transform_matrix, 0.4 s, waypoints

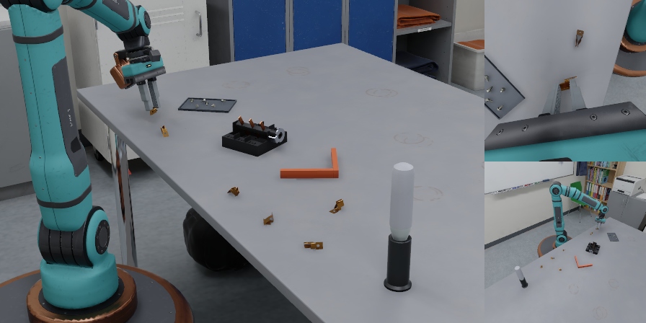R 493 70 51, -6 -25 -97, -98 19 1, 18. Base. Camera -1161 -1178 764, 79 47 -40, 49 -87 -3
matrix: -0.184 -0.981 -0.059 0.493 -0.949 0.193 -0.250 0.070 0.256 0.010 -0.967 0.051; gripper: 0.018
base: 0.000 0.000 0.000

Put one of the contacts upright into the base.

matrix: -0.180 -0.983 0.045 0.433 -0.951 0.186 0.247 -0.042 -0.251 0.002 -0.968 0.065; gripper: 0.015
